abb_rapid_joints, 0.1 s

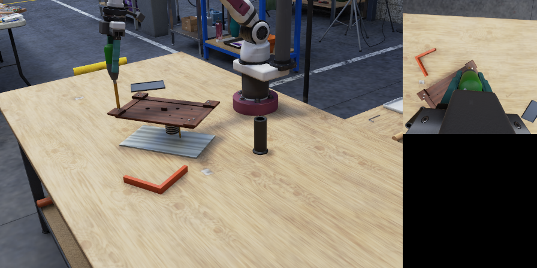R joints 3 35 64 -23 82 -24, 528 -25 271, 21 0 -98, -4 -100 -1, 37. Camera 957 1205 667, -45 -77 -45, -84 53 -6
MoveAbsJ [3.0,34.7,63.6,-23.0,82.3,-24.3], vmax, fine, tool0;
g_MoveTo 37.4;

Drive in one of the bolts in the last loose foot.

MoveAbsJ [3.0,34.7,63.8,-22.9,82.1,-24.2], vmax, fine, tool0;
g_MoveTo 27.4;
